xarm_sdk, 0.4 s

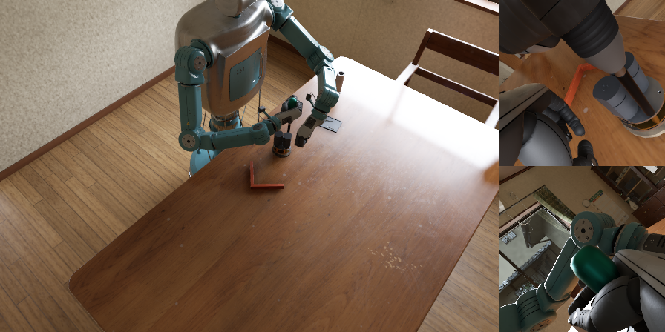R 398 6 988, -50 87 6, 87 49 7, 0, tips 11 40 123, 18 44 122, 6 42 75. L 510 -59 844, 0 1 -100, 0 100 1, 1, tips 17 -35 107, 18 -59 108, 7 -44 74. Base. Camera 1016 -998 2031, -40 47 -79, 76 65 1
right.set_servo_cartesian([397.5, 5.9, 987.6, 47.3, -84.7, -107.7])
right.set_gripper_position(0)
right.move_thumb(10.6, 39.6, 123.1)
right.move_index(18.1, 44.0, 121.8)
right.move_middle(5.8, 41.8, 75.3)
left.set_servo_cartesian([509.6, -58.8, 843.7, 179.6, -0.1, 180.0])
left.set_gripper_position(13)
left.move_thumb(17.4, -35.1, 106.7)
left.move_index(18.1, -59.4, 107.9)
left.move_middle(6.6, -43.8, 74.1)
base.move(0.0, 0.0, 0.0)

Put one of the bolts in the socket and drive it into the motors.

right.set_servo_cartesian([397.5, 5.9, 983.7, 41.7, -84.4, -102.1])
right.move_thumb(19.5, 71.8, 106.8)
right.move_index(23.2, 21.5, 106.9)
right.move_middle(5.9, 41.9, 71.9)
left.set_servo_cartesian([509.9, -58.8, 843.6, 179.6, -0.1, 180.0])
left.set_gripper_position(14)
left.move_thumb(17.0, -35.2, 106.5)
left.move_index(18.0, -59.3, 107.9)
left.move_middle(6.5, -43.9, 74.3)
base.move(0.0, 0.2, 0.0)
